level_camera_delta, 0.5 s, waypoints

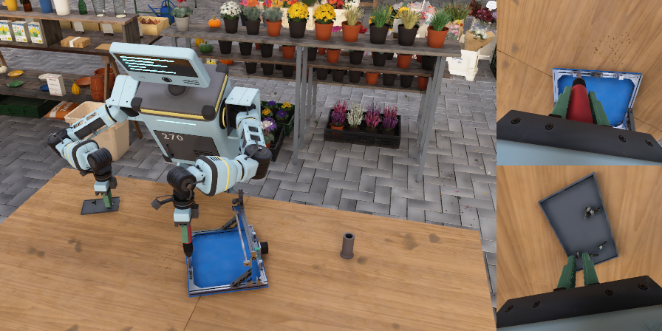R -585 1157 1594, -1 100 1, 3 -1 100, 14. L -217 1017 1215, -1 100 -5, 2 5 100, 31. Base. Camera 1190, -1 53 85, 100 2 0

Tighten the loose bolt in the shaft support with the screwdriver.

R500500499 L500506500501500500469
